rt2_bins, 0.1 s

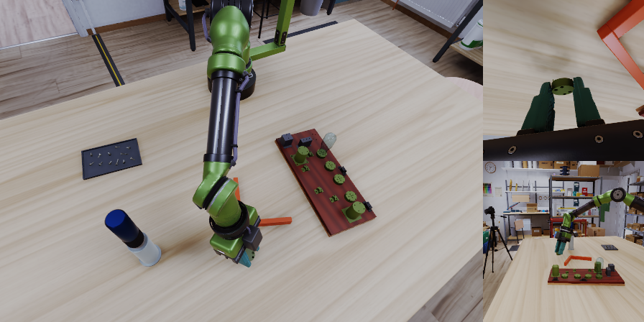R 532 -266 41, 31 18 -94, -49 87 0, 28. Camera 622 -380 588, -45 34 -83, 52 85 7

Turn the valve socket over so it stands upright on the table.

0 120 124 129 116 147 135 255
